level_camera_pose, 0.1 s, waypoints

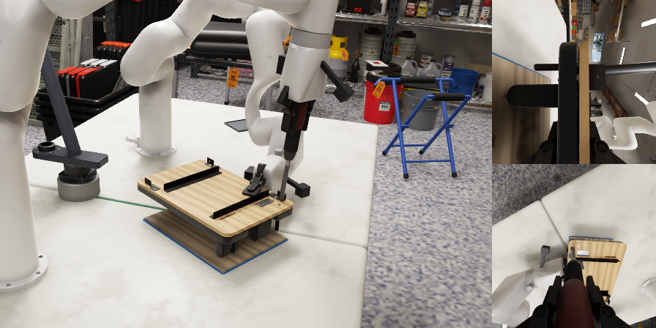R 118 329 976, -8 100 -1, -65 -6 -76, 34. L 42 528 1015, -39 2 -92, -1 -100 -1, 24. Camera 610, 2 40 91, 100 -5 0
R529582494492600499435494424034 L510632504461502408499400499024

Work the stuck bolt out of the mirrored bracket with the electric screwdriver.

R529582495492600497445493417001 L509633503462505408498400495000
